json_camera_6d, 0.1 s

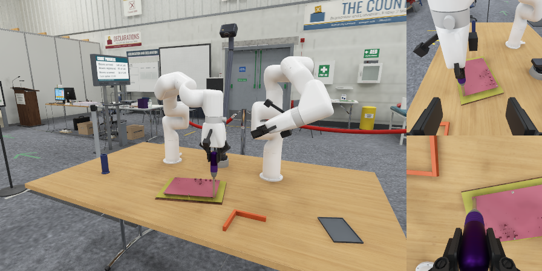R 47 90 1060, 1 98 21, -93 -7 35, 32. L 226 -15 999, -80 34 49, 45 -21 87, 80. Camera 547, -1 -97 -23
{"right": {"position": [0.047, 0.090, 1.060], "rotation": [-0.359, 0.204, -0.911, -0.933, -0.068, 0.353], "gripper": 0.032}, "left": {"position": [0.226, -0.015, 0.999], "rotation": [-0.395, -0.919, -0.015, 0.447, -0.207, 0.870], "gripper": 0.080}}

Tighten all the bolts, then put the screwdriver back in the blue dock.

{"right": {"position": [0.048, 0.095, 1.062], "rotation": [-0.358, 0.201, -0.912, -0.934, -0.068, 0.352], "gripper": 0.000}, "left": {"position": [0.226, -0.015, 0.999], "rotation": [-0.399, -0.917, -0.019, 0.444, -0.211, 0.871], "gripper": 0.080}}
